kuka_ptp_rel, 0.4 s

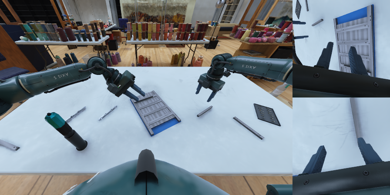R joints 103 46 -115 74 -77 78 84, 551 -338 104, 1 1 -100, -87 -50 -1, 69. L joints 86 43 -83 103 -67 56 -127, 457 33 183, 0 -71 -71, 0 71 -71, 34. Torso joints 310. Base. Head 0 42. Camera 113 0 484, 74 0 -67, 0 -100 0

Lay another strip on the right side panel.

R: PTP_REL {A1 0.72, A2 13.01, A3 -1.78, A4 10.13, A5 -4.55, A6 -1.49, A7 -5.24}
R: GRIP(85.4)
